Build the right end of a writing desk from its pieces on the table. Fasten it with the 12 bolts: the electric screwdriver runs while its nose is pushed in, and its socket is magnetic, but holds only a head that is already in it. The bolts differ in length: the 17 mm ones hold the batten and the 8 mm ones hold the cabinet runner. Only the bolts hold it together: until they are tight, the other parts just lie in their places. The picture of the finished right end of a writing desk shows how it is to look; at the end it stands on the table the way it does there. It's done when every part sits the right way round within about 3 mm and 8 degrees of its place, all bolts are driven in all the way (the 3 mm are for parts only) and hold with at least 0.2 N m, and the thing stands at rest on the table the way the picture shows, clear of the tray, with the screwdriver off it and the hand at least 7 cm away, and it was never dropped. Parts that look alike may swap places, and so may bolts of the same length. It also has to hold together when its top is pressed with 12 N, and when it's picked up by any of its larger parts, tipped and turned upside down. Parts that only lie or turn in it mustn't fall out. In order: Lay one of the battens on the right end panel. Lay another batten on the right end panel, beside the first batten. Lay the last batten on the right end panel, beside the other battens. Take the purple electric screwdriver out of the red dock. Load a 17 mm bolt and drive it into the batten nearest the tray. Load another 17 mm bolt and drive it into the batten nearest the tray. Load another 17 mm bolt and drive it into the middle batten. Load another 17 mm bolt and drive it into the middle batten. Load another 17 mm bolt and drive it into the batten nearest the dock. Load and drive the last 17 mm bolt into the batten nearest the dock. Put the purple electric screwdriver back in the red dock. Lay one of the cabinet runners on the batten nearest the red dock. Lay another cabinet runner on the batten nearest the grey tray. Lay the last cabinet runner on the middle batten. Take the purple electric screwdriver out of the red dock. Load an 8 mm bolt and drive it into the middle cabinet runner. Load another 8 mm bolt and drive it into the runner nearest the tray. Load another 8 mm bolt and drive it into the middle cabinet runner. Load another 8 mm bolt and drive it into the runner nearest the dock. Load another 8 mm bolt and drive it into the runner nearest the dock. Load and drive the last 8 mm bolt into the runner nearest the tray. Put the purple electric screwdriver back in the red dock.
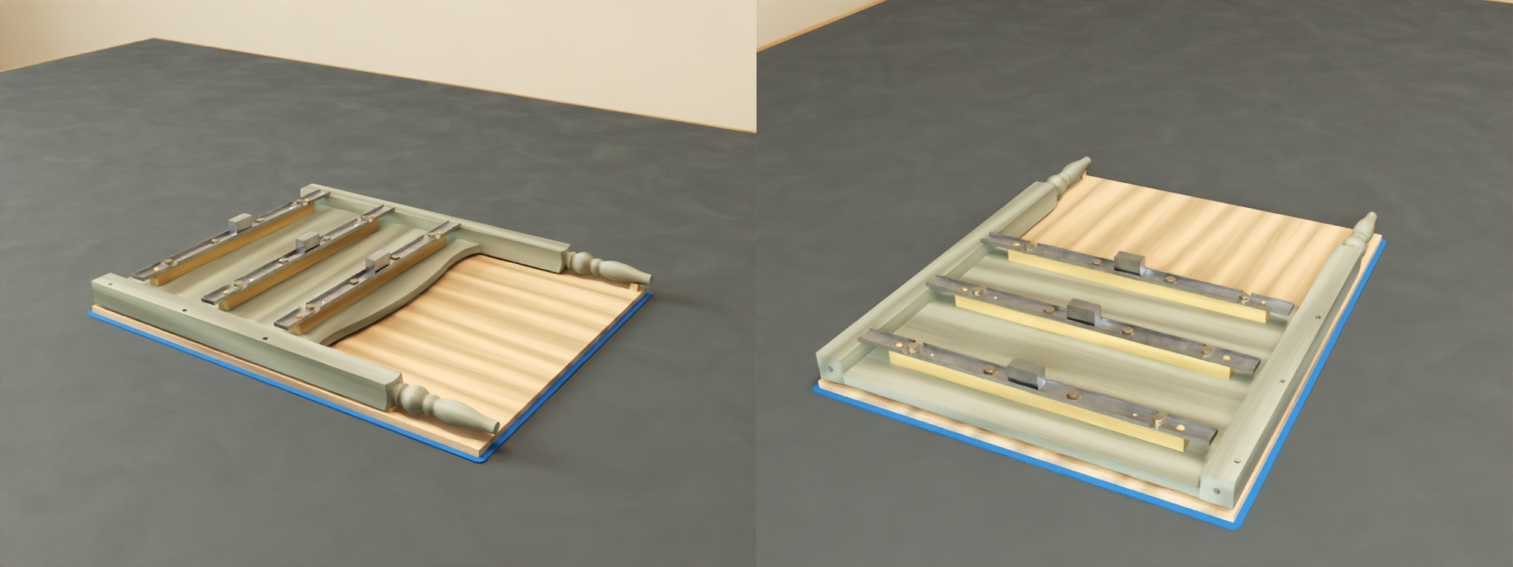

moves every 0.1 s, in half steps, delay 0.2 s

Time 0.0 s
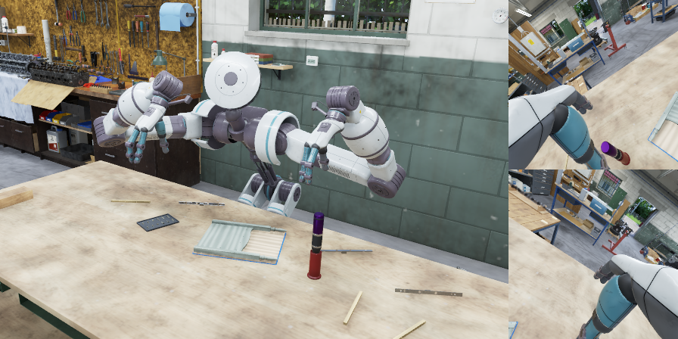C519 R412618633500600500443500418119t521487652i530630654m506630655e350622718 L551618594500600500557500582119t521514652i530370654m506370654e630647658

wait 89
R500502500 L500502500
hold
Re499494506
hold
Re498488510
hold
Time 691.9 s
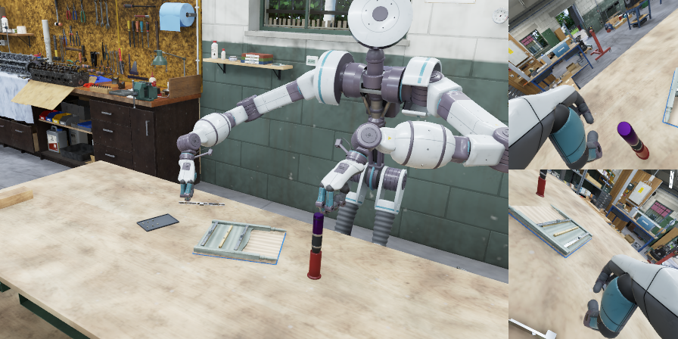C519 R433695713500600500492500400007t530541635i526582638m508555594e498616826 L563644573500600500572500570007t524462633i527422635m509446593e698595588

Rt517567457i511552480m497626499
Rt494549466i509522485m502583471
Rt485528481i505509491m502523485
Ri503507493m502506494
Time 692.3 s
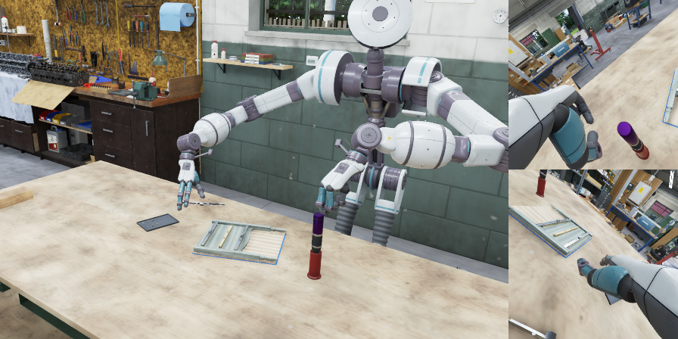C519 R433695713500600500492500400039t585617597i535670627m504683632e498616826 L563644573500600500572500570007t524462633i527422635m509446593e698595588

Rt494503500
Rt499501500m500503496
R502502501500502500500t498500501i500501499
R508502501501508498500t501500500
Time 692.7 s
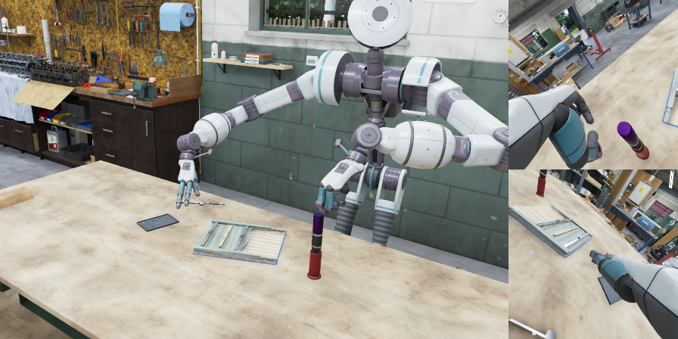C519 R433695713500600500492500400035t574627592i538677620m506689627e498616826 L563644573500600500572500570007t524462633i527422635m509446593e698595588

R516504503501520498500t499500500
R523504502500532500500t499501499
R534506502499542502500
R542506504499548502500t496502500
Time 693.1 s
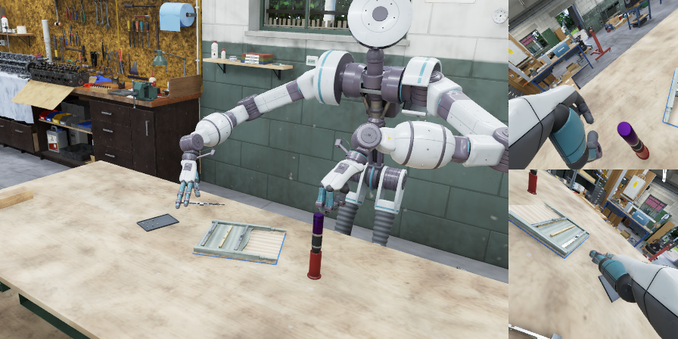C519 R435696713501600500482500402036t575627592i538677619m506689626e499616828 L563644573500600500572500570007t524462633i527422635m509446593e698595588

R545508503500552500500t500499500
R545508503500554500500t499500500
R543508502501556503500t500500501
R543506502501556503500t497501500
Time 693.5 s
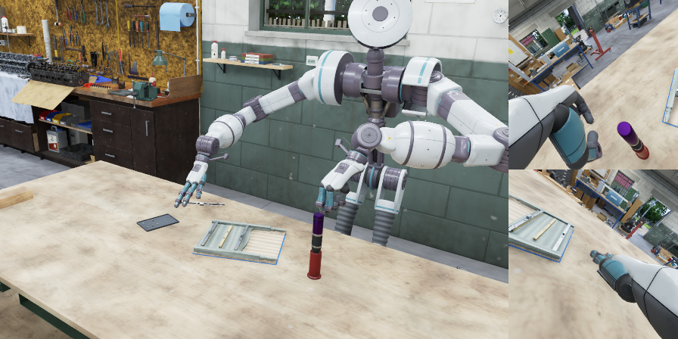C519 R445697714501600500444500417037t576626591i538677619m506689626e510623836 L563644573500600500572500570007t524462633i527422635m509446593e698595588

R543506502502556501500t498501500
R544508505502556501500
R545508503502556501500 L500500500
R544508500502556501500t499500500
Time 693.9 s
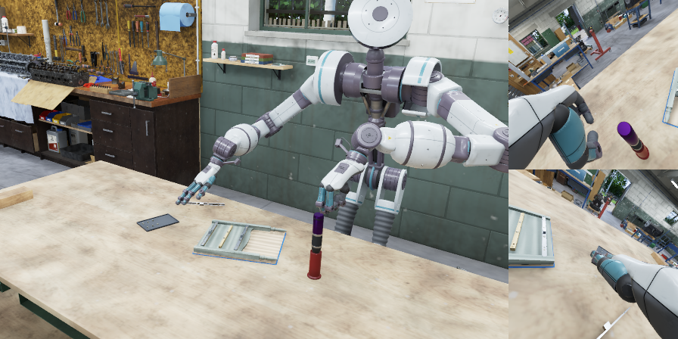C519 R454699715501600499415500448035t573628592i537677619m506689626e528643833 L563644573500600500572500570007t524462633i527422635m509446593e698594588

R544508500504556502500
R546508501504554502500
R545510503503554499500
R545512503503554499500
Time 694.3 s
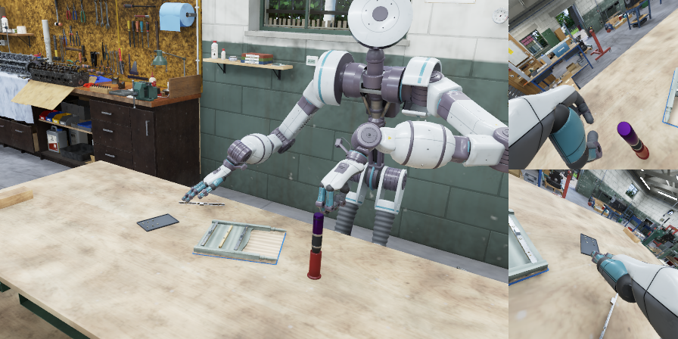C519 R462700716500600499402499482035t572628592i537677619m506689626e539656825 L563644573500600500572500570007t524462633i527422635m509446593e698594588

R543514502504550500500
R539518500504542500500e539542443
R531524499503532497500
R522528499503520497500
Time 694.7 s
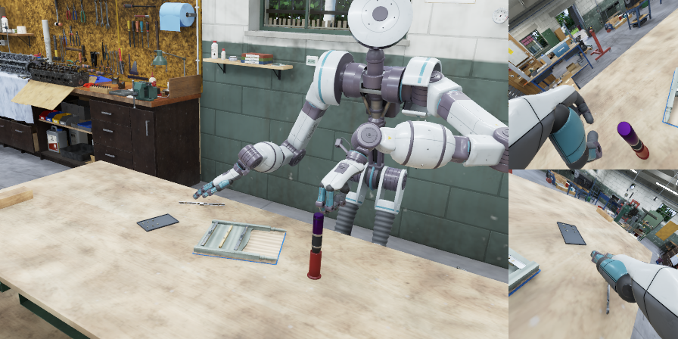C519 R472703717499600499403499523035t572628592i537677619m506689626e555671810 L563644573500600500572500570007t524462633i527422635m509446593e698595588

R514526498503510499500
R509520500
R504514500
R502506501
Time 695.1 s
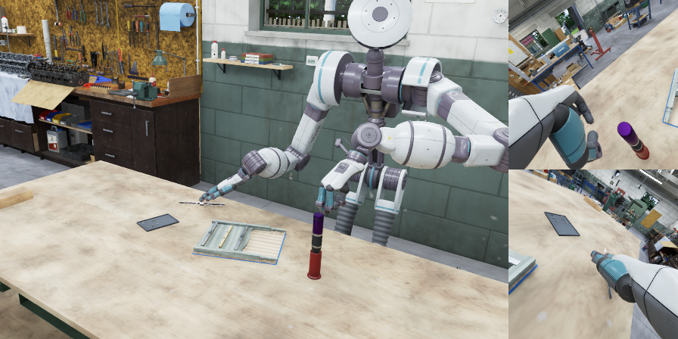C519 R475708717500600500405500533035t572628592i537677619m506689626e559674806 L563644573500600500572500570007t524462633i527422635m509446593e698595588

hold
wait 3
R500504500
R500506500
R500508500
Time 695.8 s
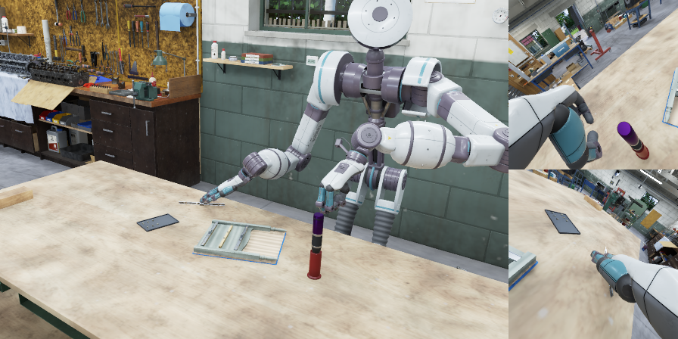C519 R475708717500600500405500532035t572628592i537677619m506689626e559674806 L563644573500600500572500570007t524462633i527422635m509446593e698595588

R501508498
R501510498
R500510500
Re498496505
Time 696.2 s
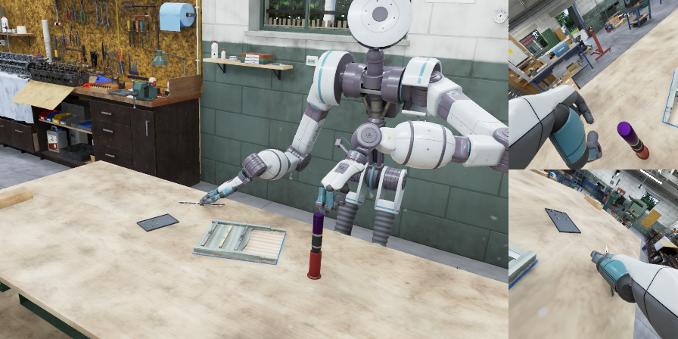C519 R475710717500600500405500532036t572628592i537677619m506690625e560674806 L563644573500600500572500570007t524462633i527422635m509446593e698595588

R500504500
R500500500m500498503
hold
hold
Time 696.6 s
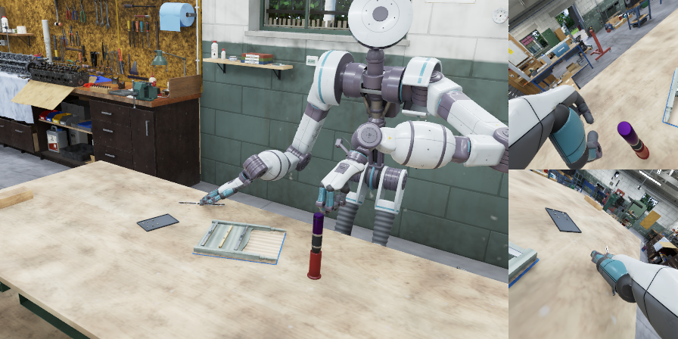C519 R475711717499600500405499532036t572628592i537677619m506691624e560674807 L563643573500600500572500570007t524462633i527422635m509446593e698595588

Rm501498502
hold
hold
Rm500497503
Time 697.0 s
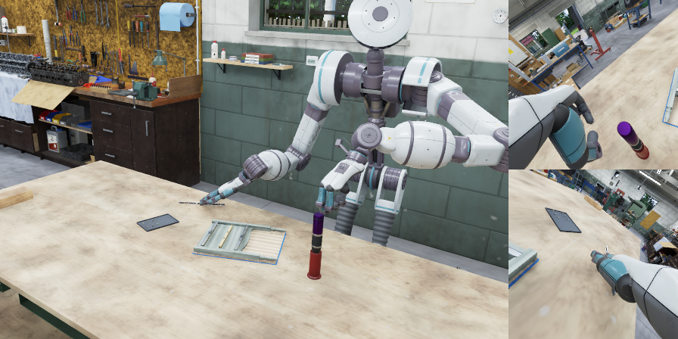C519 R476711717499600500405499532036t572628592i537677619m507691625e560674807 L563644573500600500572500570007t524462633i527422635m509446593e698595588

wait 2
R500502504m500497503
R500502509
R501502512m499497504
R501502512m499497504
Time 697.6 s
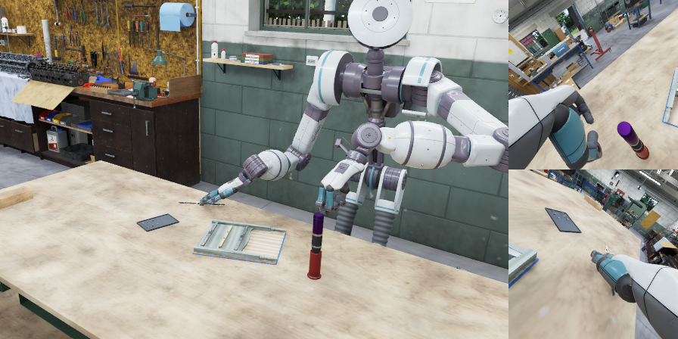C519 R475711717499600500405499532035t572628592i537677619m507690625e560673808 L563644573500600500572500570007t524462633i527422635m509446593e698595588

R501504512
R501504512
R501502512
R501502512
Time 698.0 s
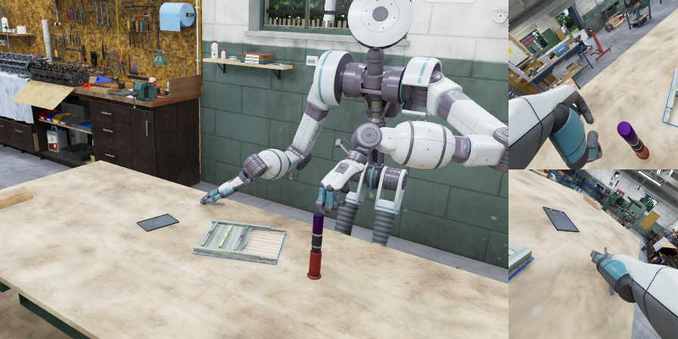C519 R476711720499600500405499532035t572628592i537677619m506690626e561673810 L563644573500600500572500570007t524462633i527422635m509446593e698595588

R502502510
R502500510m501499501
R501500507m501501499
Rm500502498
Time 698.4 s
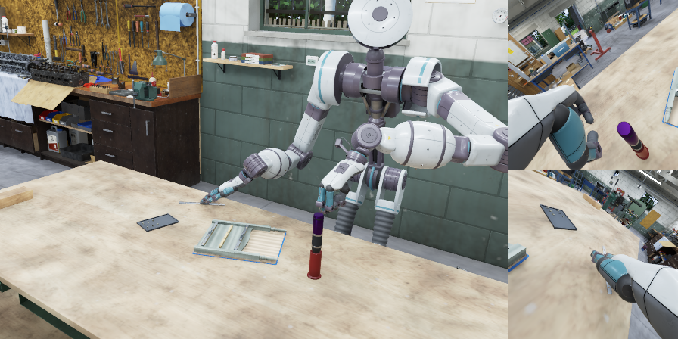C519 R476711722500600500405500532034t572628592i537677619m506687629e562672811 L563644573500600500572500570007t524462633i527422635m509446593e698595588

Rm500502497
hold
Rm500501499e596550418
hold
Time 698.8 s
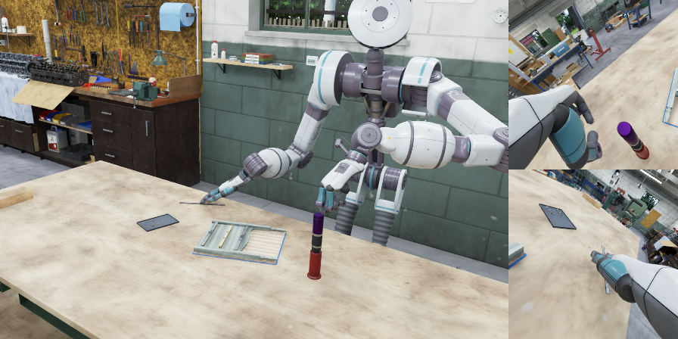C519 R476711723500600500405500532035t572628592i537677619m506689627e562672812 L563644573500600500572500570007t524462633i527422635m509446593e698595588

R505496502
R500488504
R499488506
R499484506
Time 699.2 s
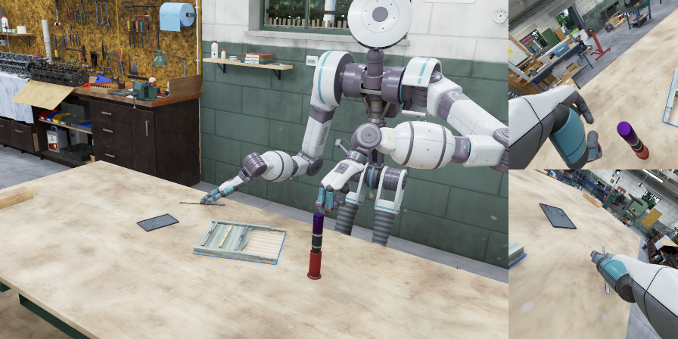C519 R476710723500600500405500532036t572628592i537677619m506690626e574678802 L564644573500600500572500570007t524462633i527422635m509446593e698595588

R500474504
R501470503
R500480500
hold
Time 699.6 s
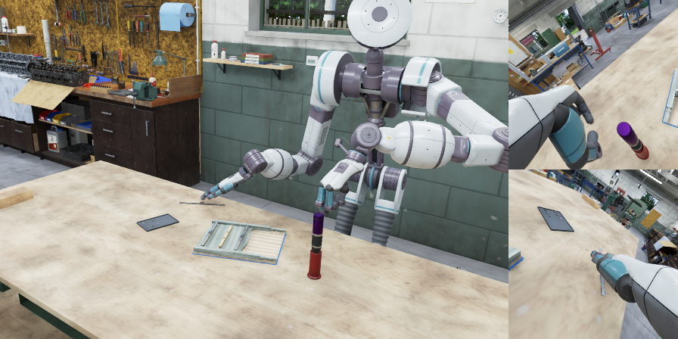C519 R476707724500600500405500532035t572628592i537677619m506690626e574678802 L563643574500600500572500570007t524462633i527422635m509446593e698595588

hold
hold
hold
hold
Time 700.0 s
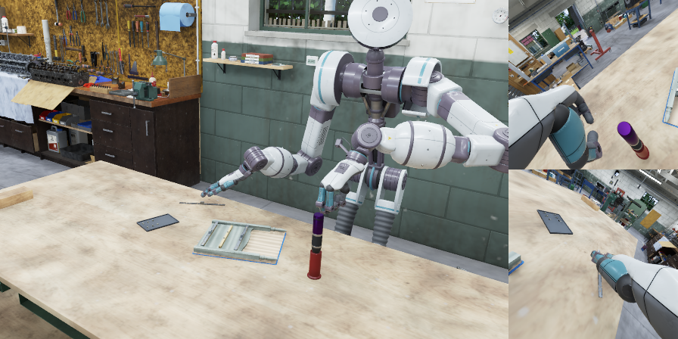C519 R476704724500600500405500532035t572628592i537677619m506690626e573678802 L563644573500600500572500570007t524462633i527422635m509446593e698595588

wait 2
R497498501500498500500
R493492501500494500500
R479488502500486500500
R466484502500476500500
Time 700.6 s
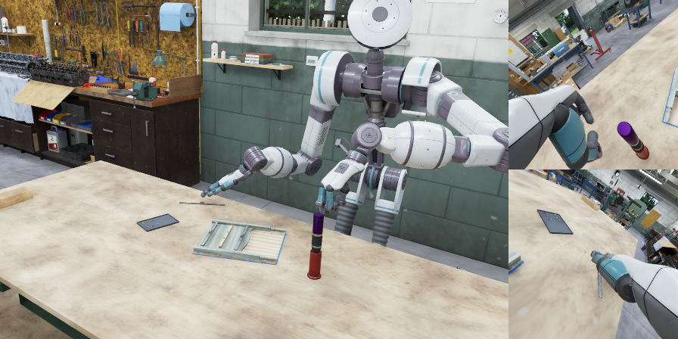C519 R476704724500600500405500531035t572628592i537677619m506690626e572678803 L563644573500600500572500570007t524462633i527422635m509446593e698595588

R452486505500466500500
R441486504498456499500e437460562
R436488506498450499500
R435490508498448499500
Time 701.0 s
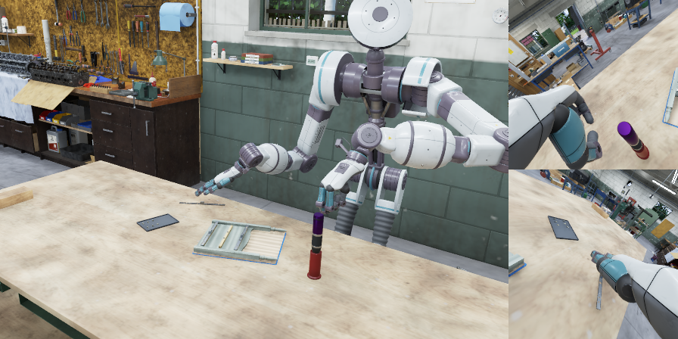C519 R468701725500600501401500512035t572628592i537677619m506690626e562672811 L563644573500600500572500570007t524462633i527422635m509446593e698595588

R435490508497448501500
R434488505497448501500
R436490506497448501500
R434490505496448498500
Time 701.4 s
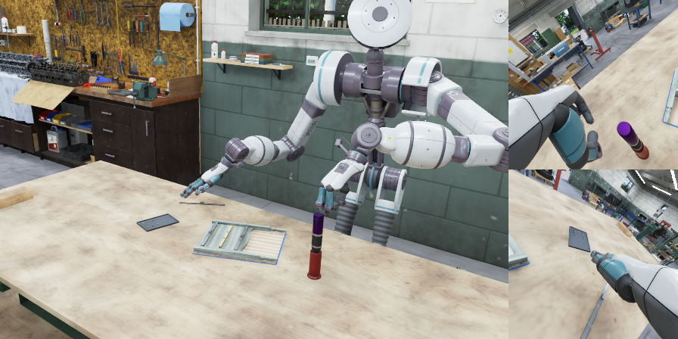C519 R454699726500600502404501474035t572628592i537677619m506690626e546660824 L563644573500600500572500570007t524462633i527422635m509446593e698595588

R434490505496448498500
R434488505496448500500
R438492505497452501500
R445492506498458499500
